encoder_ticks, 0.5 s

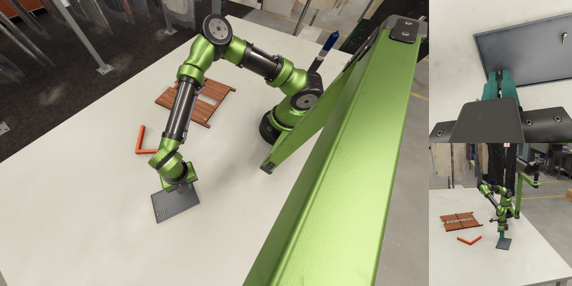R joints -23 65 69 97 -85 78 -63, 163 420 16, -5 1 -100, 50 87 -1, 9. Camera 19 448 528, 28 -38 -88, -80 -59 0
1786,2783,2832,3153,1081,2930,1332,9

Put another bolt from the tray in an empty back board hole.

1786,2782,2833,3153,1082,2931,1331,0
